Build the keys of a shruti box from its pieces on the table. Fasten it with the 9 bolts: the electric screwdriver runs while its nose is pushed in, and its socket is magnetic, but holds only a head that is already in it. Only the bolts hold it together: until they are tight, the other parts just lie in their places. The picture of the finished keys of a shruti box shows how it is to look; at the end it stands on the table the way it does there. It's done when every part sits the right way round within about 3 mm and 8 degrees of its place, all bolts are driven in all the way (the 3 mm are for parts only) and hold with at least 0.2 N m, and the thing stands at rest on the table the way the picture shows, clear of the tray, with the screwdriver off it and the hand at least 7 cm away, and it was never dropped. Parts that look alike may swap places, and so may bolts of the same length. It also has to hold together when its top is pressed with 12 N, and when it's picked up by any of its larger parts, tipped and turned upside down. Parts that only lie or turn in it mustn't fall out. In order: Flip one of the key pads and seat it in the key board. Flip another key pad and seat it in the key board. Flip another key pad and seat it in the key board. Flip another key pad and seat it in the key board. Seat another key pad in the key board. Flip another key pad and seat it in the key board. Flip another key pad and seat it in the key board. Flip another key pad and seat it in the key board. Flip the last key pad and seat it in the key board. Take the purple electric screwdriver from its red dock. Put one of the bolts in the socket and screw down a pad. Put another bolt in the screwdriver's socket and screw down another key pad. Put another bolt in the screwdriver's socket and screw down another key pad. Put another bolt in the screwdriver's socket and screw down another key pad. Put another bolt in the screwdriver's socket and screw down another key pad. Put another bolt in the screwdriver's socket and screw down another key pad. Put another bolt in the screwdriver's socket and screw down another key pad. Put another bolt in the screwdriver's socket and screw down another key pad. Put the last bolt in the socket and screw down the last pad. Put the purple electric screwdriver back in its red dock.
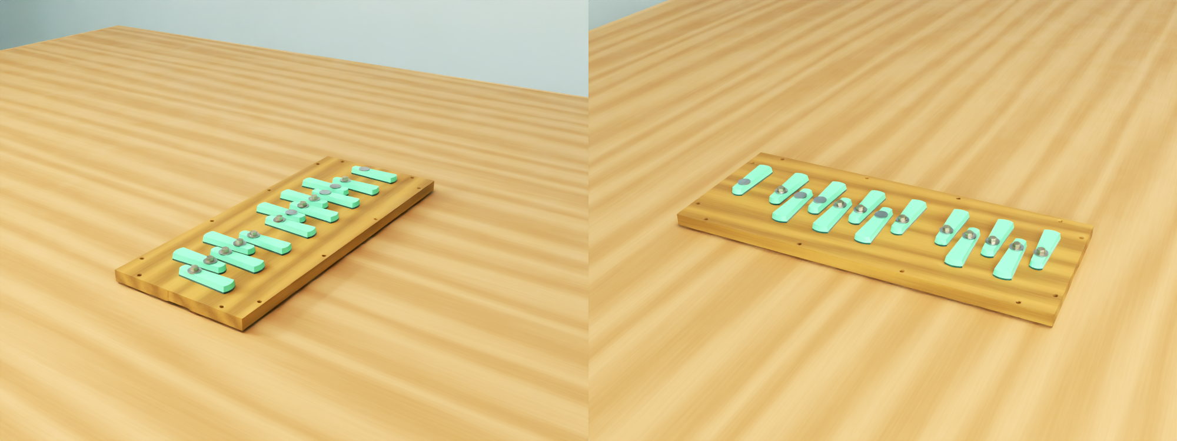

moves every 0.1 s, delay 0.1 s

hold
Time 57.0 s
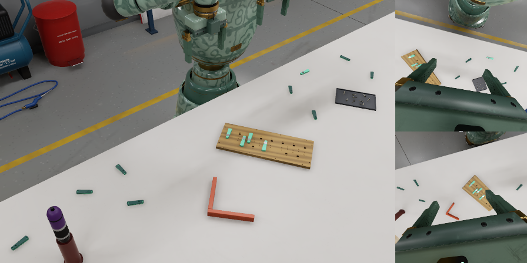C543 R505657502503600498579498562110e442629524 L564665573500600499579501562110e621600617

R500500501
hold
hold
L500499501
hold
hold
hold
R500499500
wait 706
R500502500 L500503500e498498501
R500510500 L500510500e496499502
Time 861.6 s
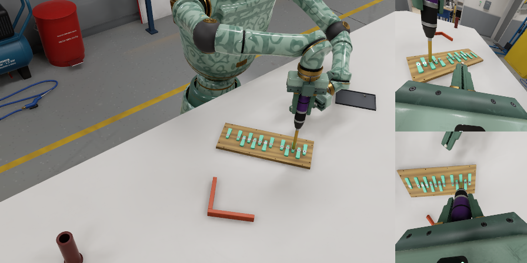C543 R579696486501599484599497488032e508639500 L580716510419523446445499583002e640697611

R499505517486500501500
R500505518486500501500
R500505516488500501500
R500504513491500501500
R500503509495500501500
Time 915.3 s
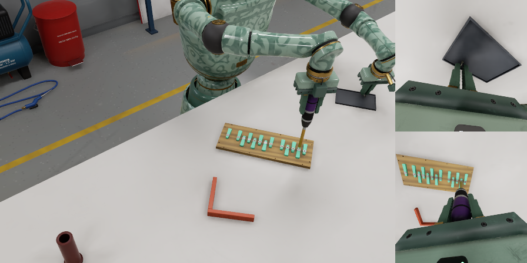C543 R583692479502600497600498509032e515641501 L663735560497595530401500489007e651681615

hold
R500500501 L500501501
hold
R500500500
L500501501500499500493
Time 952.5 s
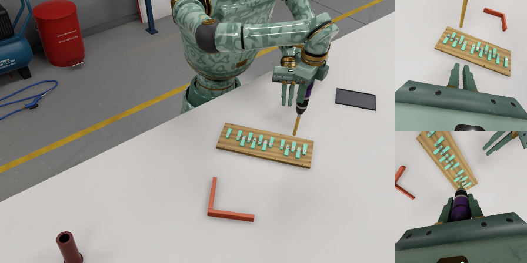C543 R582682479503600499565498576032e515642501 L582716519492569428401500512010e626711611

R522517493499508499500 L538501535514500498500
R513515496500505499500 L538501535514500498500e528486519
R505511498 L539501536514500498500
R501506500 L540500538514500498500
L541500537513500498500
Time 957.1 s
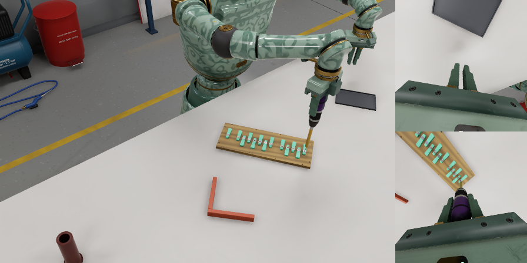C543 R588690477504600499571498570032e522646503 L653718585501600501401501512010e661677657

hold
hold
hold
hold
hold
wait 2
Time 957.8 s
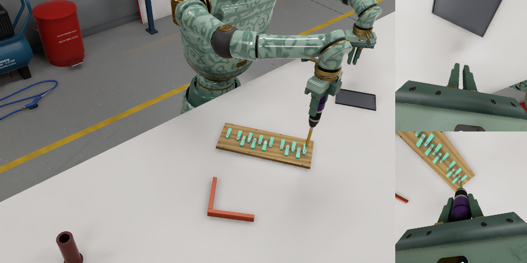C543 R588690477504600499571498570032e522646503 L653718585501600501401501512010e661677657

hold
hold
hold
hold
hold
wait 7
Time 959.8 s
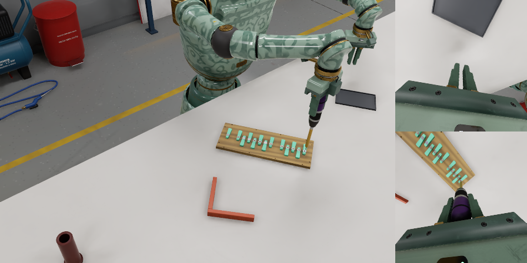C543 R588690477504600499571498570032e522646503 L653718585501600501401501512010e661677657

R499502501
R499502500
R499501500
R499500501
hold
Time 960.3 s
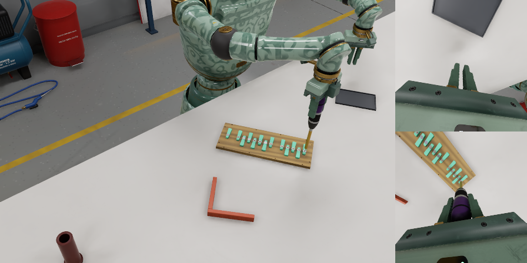C543 R588692477504600499571498570032e521647503 L653718585501600501401501512010e661677657

R499499501
R499500501
R499501501
R500502501
hold
hold
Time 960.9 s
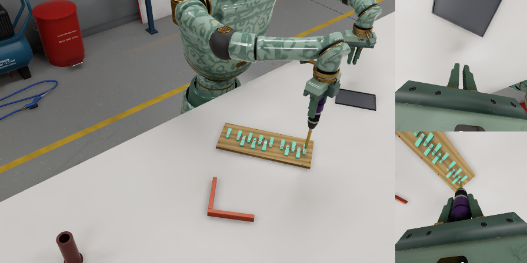C543 R588692477504600499571498570032e521647502 L653718586501600501401501512010e661677657

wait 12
R499500501
R499498500
R499498500
R499500500
R500501501
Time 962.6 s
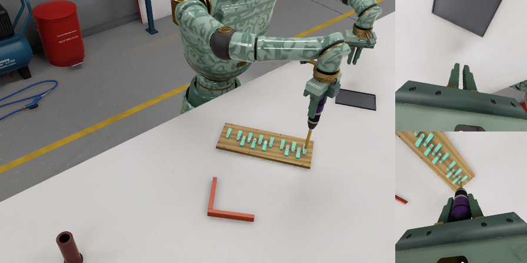C543 R588692477504600499571498570032e521647502 L653718585501600501401501512010e661677657

hold
hold
hold
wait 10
R499499500
R499501501
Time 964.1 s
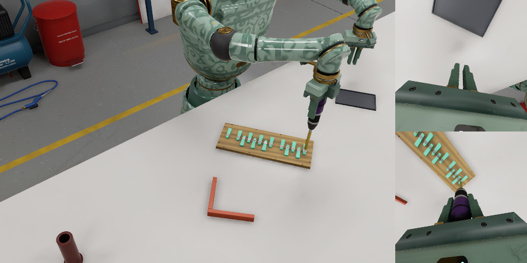C543 R588693477504600499571498570032e521648502 L653718585501600501401501512010e661677657

R499502501
R499502500
hold
hold
R499499501
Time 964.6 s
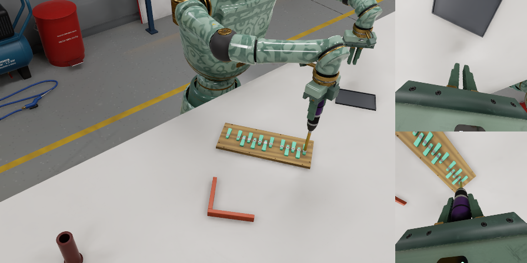C543 R588694477504600499571498570032e521648502 L653718585501600501401501512010e661677657

hold
hold
hold
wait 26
R500501500
R500502500
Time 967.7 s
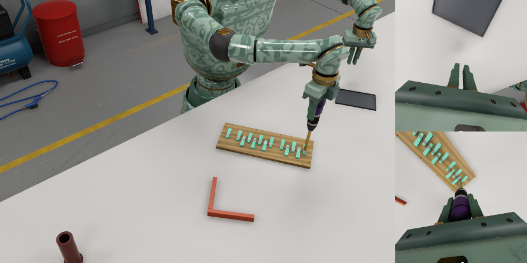C543 R588694477504600499571498570032e521648502 L653718585501600501401501512010e661677657

R500503501
hold
R499503500
hold
hold
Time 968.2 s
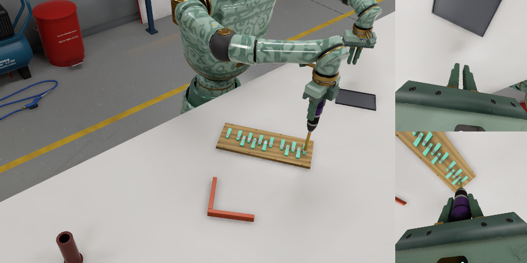C543 R588694477504600499571498570032e521649502 L653718586501600501401501512010e661677657

hold
hold
R500503500
hold
hold
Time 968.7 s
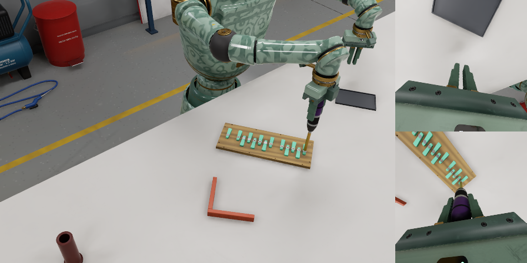C543 R588695477504600499571498570032e521649502 L653718586501600501401501512010e661677657

R499504500
hold
hold
hold
hold
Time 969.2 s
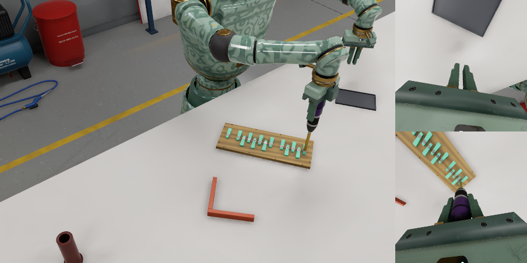C543 R588695477504600499571498570032e521649502 L653718586501600501401501512010e661677657

R500504500
hold
hold
hold
hold
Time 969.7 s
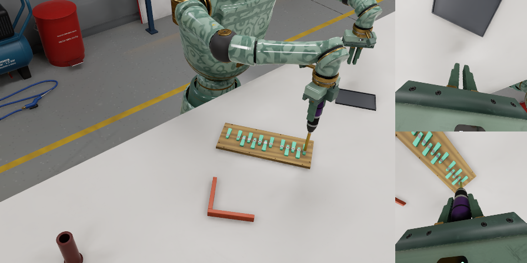C543 R588695477504600499571498570032e521649502 L653718586501600501401501512010e661677657

R499504500
hold
hold
hold
hold
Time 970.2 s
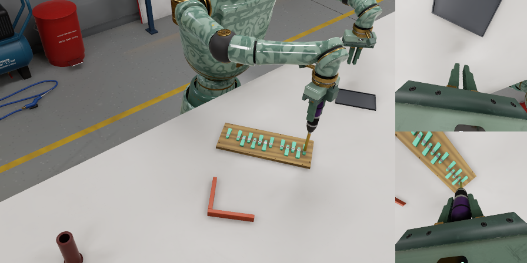C543 R588695477504600499571498570032e521649502 L653718586501600501401501512010e661677657

R500504500
hold
hold
hold
hold
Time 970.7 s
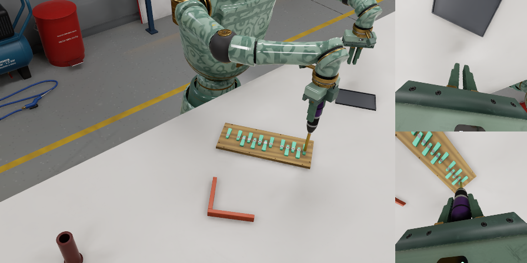C543 R588696477504600499571498570032e521649502 L653718586501600501401501512010e661677657

R499504500
hold
hold
hold
R500504500
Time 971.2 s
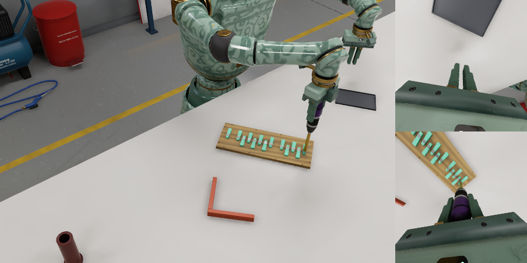C543 R588696477504600499571498570032e521649502 L653718586501600501401501512010e661677657

hold
hold
hold
R499504500
hold
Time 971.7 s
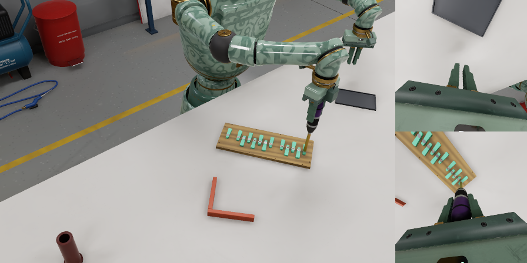C543 R588696477504600499571498570032e521650502 L653718586501600501401501512010e661677657

hold
hold
R500504500
hold
hold
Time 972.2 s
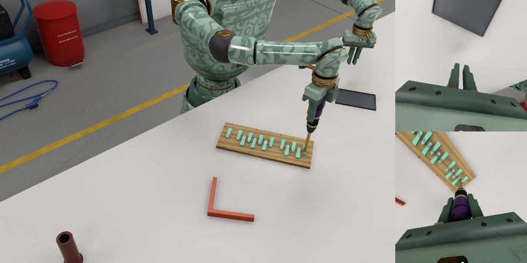C543 R588696477504600499570498571032e521650502 L653718586501600501401501512010e661677657

R499504500
hold
hold
hold
hold
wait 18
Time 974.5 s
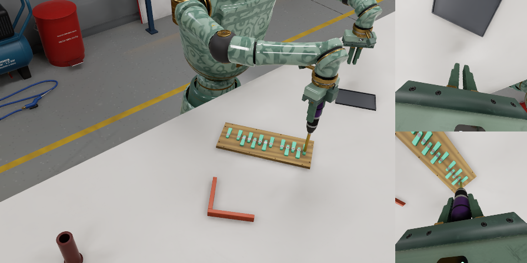C543 R588696477504600499571498570032e520650502 L653718586501600501401501512010e661677657

hold
hold
hold
hold
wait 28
R499504500 L498500499
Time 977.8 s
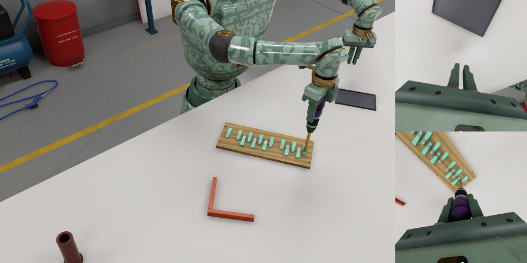C543 R588696477504600499571498570032e520650502 L653718586501600501401501512010e661677657

R497504499501500498500 L494499496
R494504497503500496500 L488499491
R491503495505500493500 L481499485
R488503493506500491500 L474500479
R485504492507500489500 L468500475
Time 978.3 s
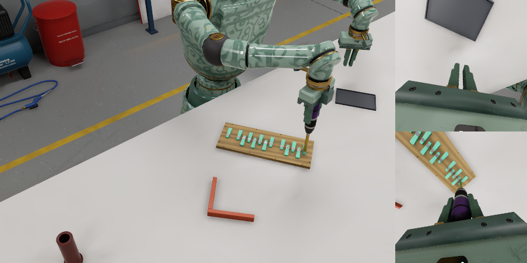C543 R585696476512599503570489570032e516651500 L647718581501600501401501512010e661677652

R483504491507500487500 L467500475
R483505491507500487500 L471499478
R485505492507500489500 L478499484
R488504493505500492500 L486500490
R492503496503500495500 L492500494
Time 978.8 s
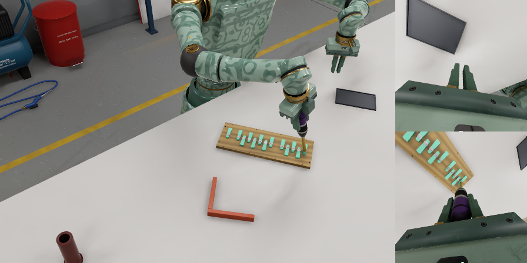C543 R577698471535592517565463567032e498659496 L632718569501600501401501512010e659678635

R495501498502500497500
R496499499
R497497500
R498495500
R498494500
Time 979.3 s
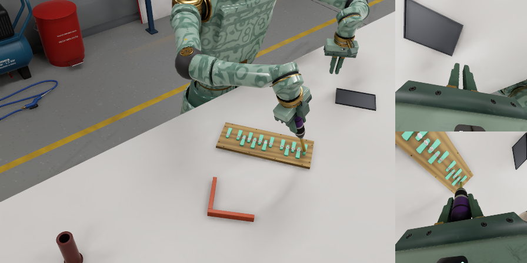C543 R575698470537591518564461566032e496659496 L631718569501600501401501512010e659678634

R499495500
R499495500
R498495500
R498495500
R498495500
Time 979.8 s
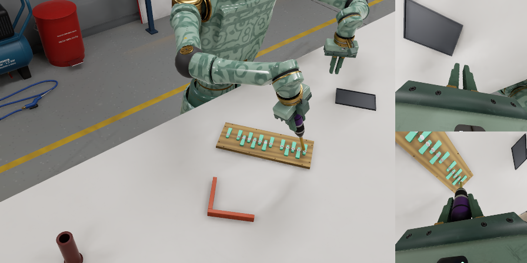C543 R574696469537591518564461566032e496658496 L631718569501600501401501512010e659678634

R498494500
R498494500
R498494500
R498494500
R498494500
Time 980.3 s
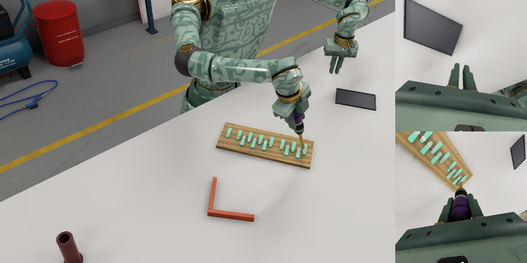C543 R574693469537591518564461566032e495657496 L631718569501600501401501512010e659678634

R498495500
hold
hold
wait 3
B500499500
B500495500
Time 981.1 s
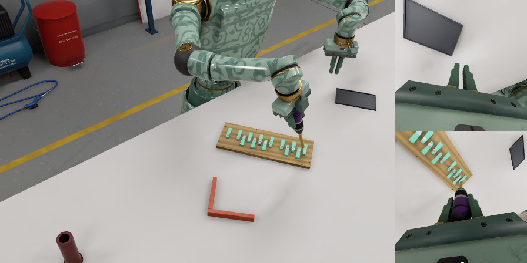C543 R573693469537591518564461566032e495657496 L631718569501600501401501512010e659678634

B500489500
R498499499500500499500 B500482500
B500476500
B500470500
R499498501 B500465500
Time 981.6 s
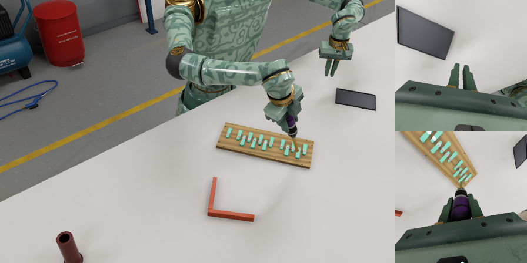C543 R565693462538591518564460566032e487657489 L623718562501600501401500512010e651678627

B500460500
B500455500
B501450500
B501445499
B500441499
